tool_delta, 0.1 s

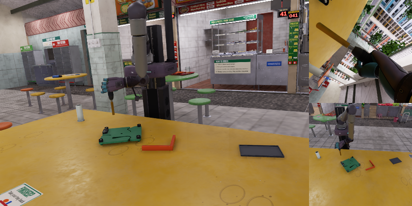R -314 194 1352, -85 6 53, -53 3 -85, 0, tips 35 64 102, 20 39 67, 6 38 66, -10 35 61, -23 35 56. Base. Camera 421, -2 22 98, 100 8 0

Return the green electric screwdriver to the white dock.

R487495559519501501500t499500500i501506491m499506491r500509493l501506495 B500500500
